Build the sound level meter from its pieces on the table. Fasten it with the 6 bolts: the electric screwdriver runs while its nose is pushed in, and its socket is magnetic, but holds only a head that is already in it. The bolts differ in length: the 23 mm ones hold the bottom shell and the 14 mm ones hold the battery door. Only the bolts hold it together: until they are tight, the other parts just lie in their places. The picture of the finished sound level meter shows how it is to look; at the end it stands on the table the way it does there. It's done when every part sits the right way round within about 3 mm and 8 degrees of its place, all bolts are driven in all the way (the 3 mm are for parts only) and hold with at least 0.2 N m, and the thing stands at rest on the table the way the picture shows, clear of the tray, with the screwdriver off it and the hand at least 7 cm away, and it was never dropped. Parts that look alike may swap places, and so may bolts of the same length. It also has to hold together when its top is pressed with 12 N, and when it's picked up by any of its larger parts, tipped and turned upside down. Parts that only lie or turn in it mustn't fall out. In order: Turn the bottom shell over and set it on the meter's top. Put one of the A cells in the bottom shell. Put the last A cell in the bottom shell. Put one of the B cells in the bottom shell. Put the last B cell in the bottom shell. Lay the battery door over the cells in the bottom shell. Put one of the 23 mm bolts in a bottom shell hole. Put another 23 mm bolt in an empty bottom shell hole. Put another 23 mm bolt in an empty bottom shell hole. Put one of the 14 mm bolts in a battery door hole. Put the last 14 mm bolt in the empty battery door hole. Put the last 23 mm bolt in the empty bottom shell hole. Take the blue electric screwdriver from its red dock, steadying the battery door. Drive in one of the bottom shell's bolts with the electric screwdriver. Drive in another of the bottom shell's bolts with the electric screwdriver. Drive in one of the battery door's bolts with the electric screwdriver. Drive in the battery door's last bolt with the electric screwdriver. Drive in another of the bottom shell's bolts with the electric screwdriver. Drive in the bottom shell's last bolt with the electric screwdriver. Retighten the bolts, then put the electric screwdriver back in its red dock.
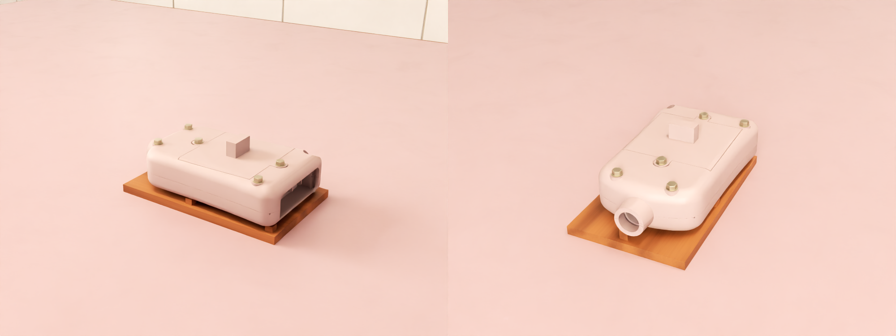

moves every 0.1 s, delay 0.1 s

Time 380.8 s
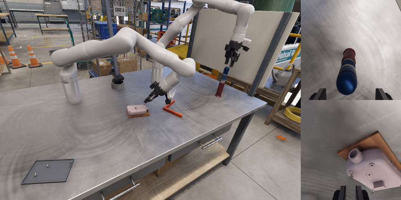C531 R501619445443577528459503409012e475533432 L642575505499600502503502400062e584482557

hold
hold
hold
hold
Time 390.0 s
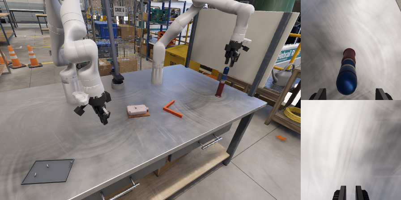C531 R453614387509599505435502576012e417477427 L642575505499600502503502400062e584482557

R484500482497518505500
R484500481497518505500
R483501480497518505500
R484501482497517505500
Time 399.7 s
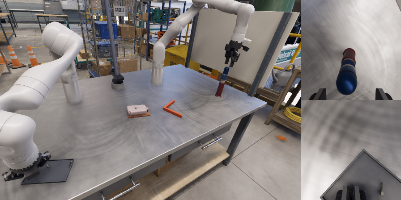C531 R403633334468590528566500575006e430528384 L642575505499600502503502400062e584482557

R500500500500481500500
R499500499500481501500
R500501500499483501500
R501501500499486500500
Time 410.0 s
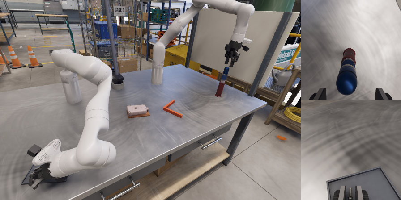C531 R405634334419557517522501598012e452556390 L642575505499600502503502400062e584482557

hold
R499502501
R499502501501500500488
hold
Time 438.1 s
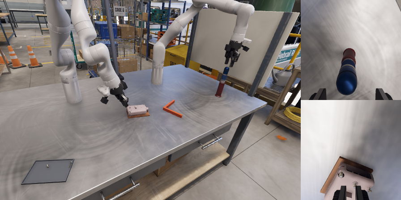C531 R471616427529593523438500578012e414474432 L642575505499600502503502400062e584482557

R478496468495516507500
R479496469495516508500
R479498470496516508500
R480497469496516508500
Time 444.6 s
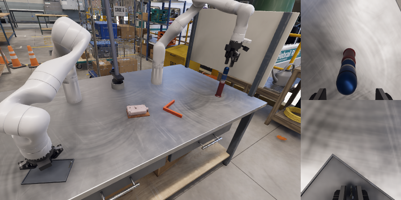C531 R410633343472590532576500565012e436524389 L642575505499600502503502400062e584482557

R499504501
R500504501
hold
R500502500500500500494
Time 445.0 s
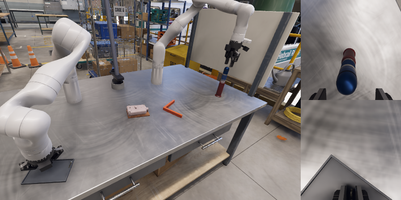C531 R409635344472590532576501565012e436525389 L642575505499600502503502400062e584482557

R500502500500500500494
R500502500500500500494
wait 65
R500500500
R500497500500499500500
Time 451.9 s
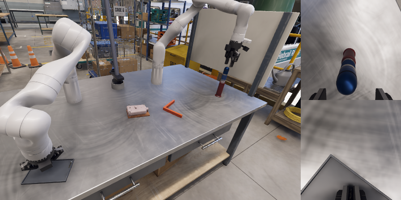C531 R409635344472590532576500565006e436525389 L642575505499600502503502400062e584482557

R500495500500497500500
R501494499500493500500
R500496500500489500500
R500497500500486500500
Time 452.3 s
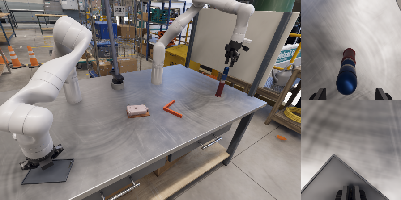C531 R409633344469590530569500572006e437523391 L642575505499600502503502400062e584482557

R500498499500484500500
R500499500500482500500
R499500500500481500500
R500500499499481500500
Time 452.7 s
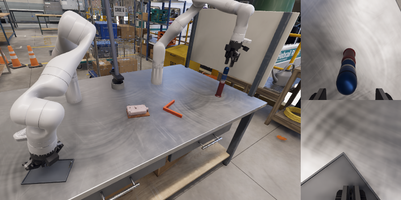C531 R409633344463591521548500588006e440518395 L642575505499600502503502400062e584482557

R499501499499483501500
R500502499499486500500
R501502499500489500500
R501502500500492500500
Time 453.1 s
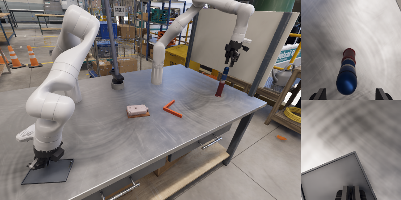C531 R409633344459591512528500596006e442515399 L642575505499600502503502400062e584482557

R501503501
R499504500
R499504501
hold
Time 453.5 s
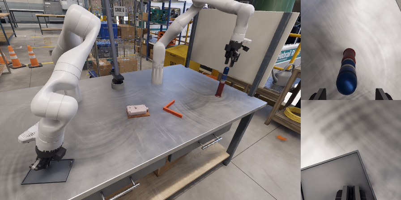C531 R409635344459591510525501597006e442515400 L642575505499600502503502400062e584482557

hold
hold
hold
R500501500500500500506
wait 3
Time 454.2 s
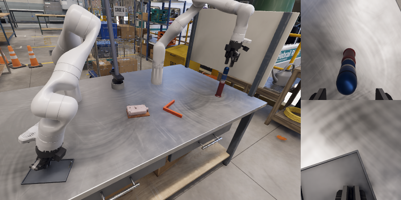C531 R409635344459591510525501597012e442515400 L642575505499600502503502400062e584482557

hold
R500498500
R500496500
R500494500
R500494500
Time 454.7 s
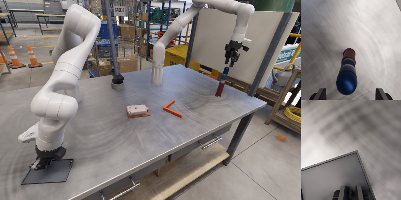C531 R409634344459591510525501597012e442514401 L642575505499600502503502400062e584482557

R500496500
hold
hold
hold
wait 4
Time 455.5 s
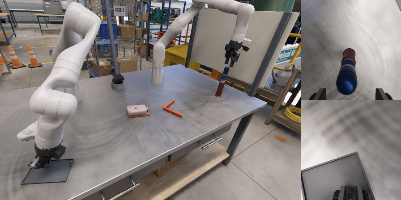C531 R409632344459591510525501597012e442514401 L642575505499600502503502400062e584482557

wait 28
R500499500500500501500
R501496500501500502500
R503494499501500505500
R504493498502500509500
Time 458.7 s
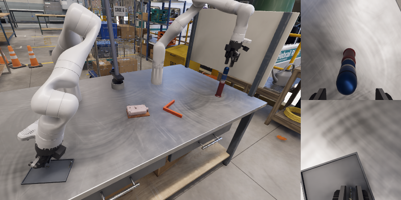C531 R409631344456589511525501597012e444515401 L642575505499600502503502400062e584482557

R507494498503499512500
R507494498504500516500
R509496498504500518500
R509499498504500519500
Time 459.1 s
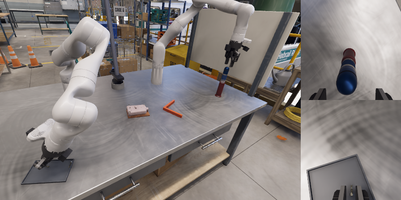C531 R412628343438577515524501597012e452528400 L642575505499600502503502400062e584482557

R508500498504500518500
R508501499504500516500
R505501498503500513500
R502504499502500509500
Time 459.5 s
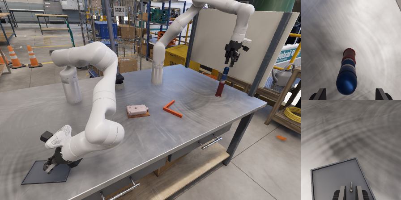C531 R416628342423561518524501597012e457547397 L642575505499600502503502400062e584482557

R500504500502500505500
R500503500501500502500
hold
R500500500
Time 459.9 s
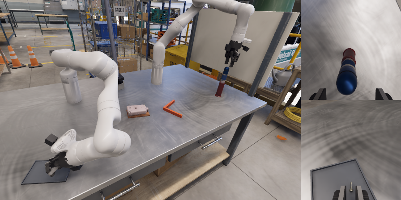C531 R415630342420557519524501597012e457552396 L642575505499600502503502400062e584482557

hold
hold
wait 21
R497502501500499500500
R493504502
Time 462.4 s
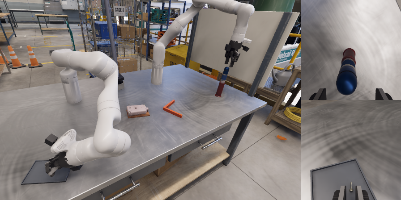C531 R415630342420557519524501597012e457552396 L642575505499600502503502400062e584482557

R491506502500499500500
R492508502500498500500
R494508502
R496507501
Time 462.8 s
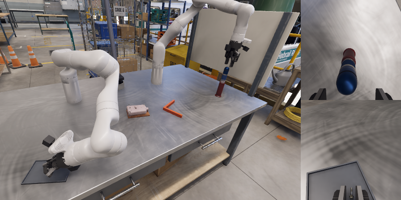C531 R412633343419557518522500598012e458551398 L642575505499600502503502400062e584482557

R498506500
R499505501
R500503501
hold
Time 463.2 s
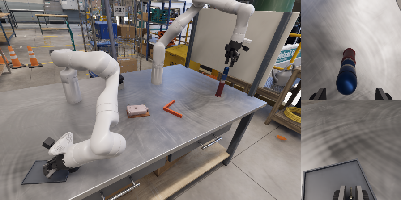C531 R411635344419557518522501598012e458552398 L642575505499600502503502400062e584482557

R500501500500500500488
hold
hold
hold
hold
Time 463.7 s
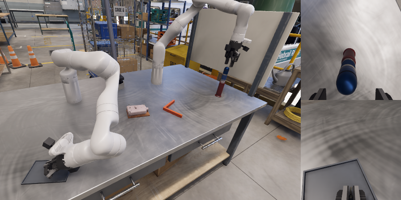C531 R411635343419557517522501598005e458552398 L642575505499600502503502400062e584482557

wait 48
R500498500
R501493501
R503484503499499499500
R507476507499497497500
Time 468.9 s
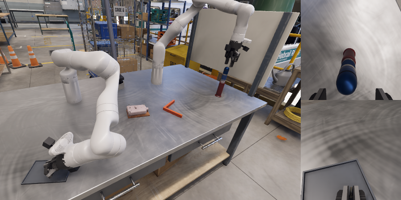C531 R411633344419557518522501598005e459549399 L642575505499600502503502400062e584482557

R513472513499495494500
R521471522499492491500
R528472530498489489500
R532477537498488487500
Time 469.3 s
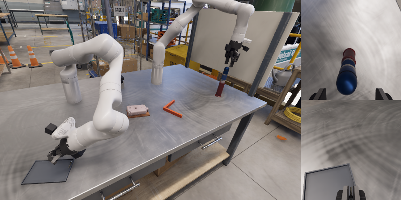C531 R418622351425565509513501599005e463527414 L642575505499600502503502400062e585482557

R532483540500488487500e493440550
R532487540501488486500
R533490540501488486500
R534492539501488486500
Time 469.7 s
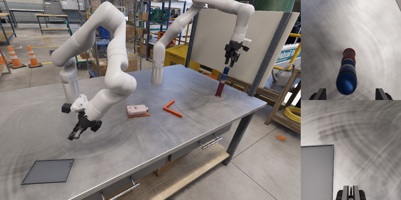C531 R432615368439579496495501600005e459503435 L642575505499600502503502400062e585482557

R534493539502487486500
R531492539503487486500
R532492540503488486500
R534495540504488486500
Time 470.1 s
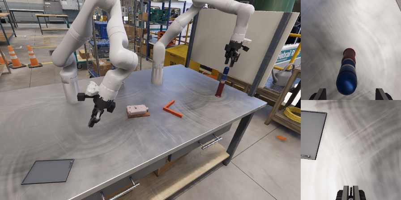C531 R445612382455589489478501598005e451491446 L642575505499600502503502400062e585482557

R535498540505488486500
R533500539505488487500
R533501540506488487500
R532501541506487487500
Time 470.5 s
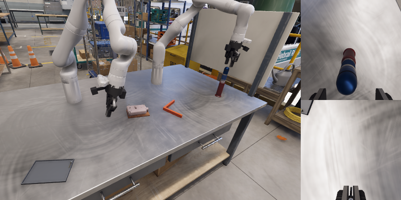C531 R460611399476596488461502592005e441481455 L642575505499600502503502400062e585482557

R531501541507488487500
R532503540508488487500
R532505539509488488500
R533506540509488488500
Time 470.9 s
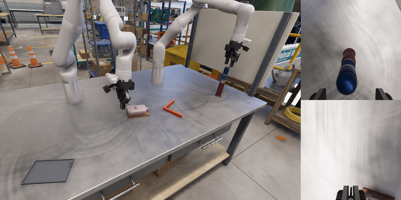C531 R476612419498600496443503582005e432476456 L642575505499600502503502400062e585482557

R532508541509488488500
R529511539509489489500
R524514532509491491500
R518515523507493494500
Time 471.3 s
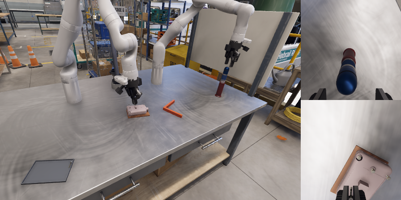C531 R488614434512599507432503573005e432476453 L642575505499600502503502400062e584482557

R512515514505495496500
R507513507
R503510502
R501505500501500499500
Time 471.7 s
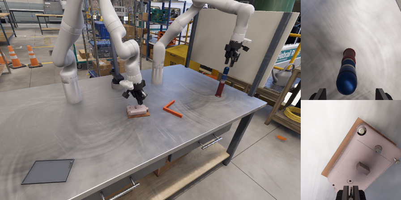C531 R494621442518597515426503567005e436480446 L642575505499600502503502400062e584482557

hold
hold
hold
hold
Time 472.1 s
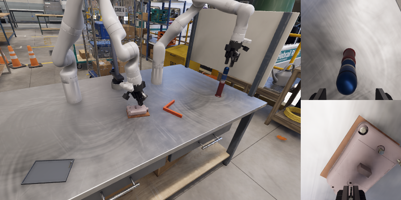C531 R494621441518597516426503567005e436480445 L642575505499600502503502400062e584482557

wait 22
R500501500
R500503499
R500505499
R500504499
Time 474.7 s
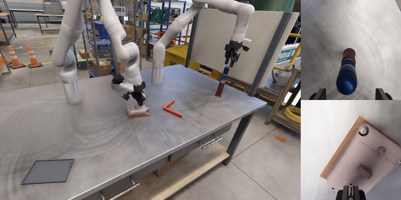C531 R494623441518597516426503567005e437481445 L642575505499600502503502400062e584482557

R500503500
R500502499
R500502499
hold
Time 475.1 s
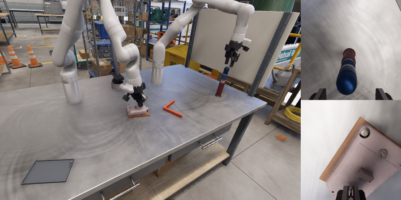C531 R494623441518597516426503567005e437481444 L642575505499600502503502400062e584482557

hold
R501500500499500500500
hold
R500500501
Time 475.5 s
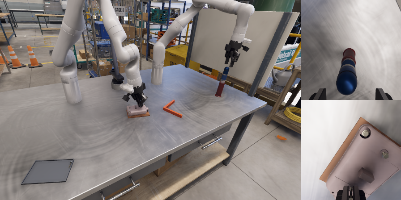C531 R494624441518597515426503567005e438481444 L642575505499600502503502400062e584482557

R500500501501500499500
R500501501504500497500
R499501499507500495500
R498502498508500494500
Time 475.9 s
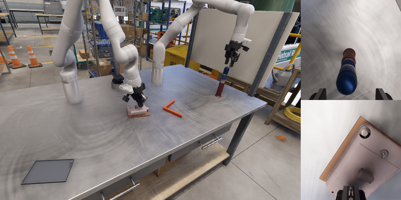C531 R494624441522596520426503567005e436482439 L642575505499600502503502400062e584482557

R498501498508500493500
R498501498508500493500
R498500498506500494500
hold
